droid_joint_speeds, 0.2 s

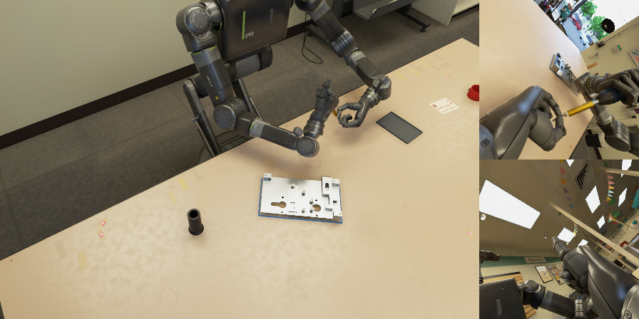R joints 36 -1 -30 63 146 -93 -14, 371 44 260, -87 31 37, 48 64 59, 0, tips 67 94 79, 22 33 69, 5 28 64, -11 25 60, -27 39 73. L joints 20 36 -21 87 111 -68 20, 415 125 85, -48 -87 -9, -84 42 34, 0, tips 18 -38 106, 19 -52 108, 7 -43 69, -10 -41 62, -22 -40 55. Torso joints 272. Base. Camera 1072 -720 1057, -54 35 -77, 54 84 0

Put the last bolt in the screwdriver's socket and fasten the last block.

[0.00, 0.00, 0.00, 0.00, 0.00, 0.00, 0.00, 1.00, 0.000, 0.000, 0.000, 0.000, 0.000, 0.000, 0.000, 0.000, 0.000, 0.000, 0.000, 0.000, 0.000, 0.000, 0.000, 0.01, 0.00, 0.00, 0.02, -0.01, 0.01, 0.02, 1.00, 0.000, 0.000, 0.000, 0.000, 0.000, 0.000, 0.000, 0.000, 0.000, 0.000, 0.000, 0.000, 0.000, 0.000, 0.000, 0.000, 0.000, 0.000, 0.00]
